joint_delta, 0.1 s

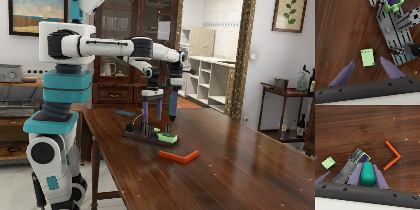R joints 92 10 -99 70 -85 82 -121, 532 -32 934, 1 0 -100, 1 -100 0, 37. L joints 76 48 -97 101 -104 72 9, 456 222 825, 5 -4 -100, -72 -69 -1, 95. Torso joints 396. Base. Camera 320 -1539 1292, 9 97 -21, 99 -8 7

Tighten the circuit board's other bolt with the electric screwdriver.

R496502497500496496499464 L500500500501499500501500 B500500500
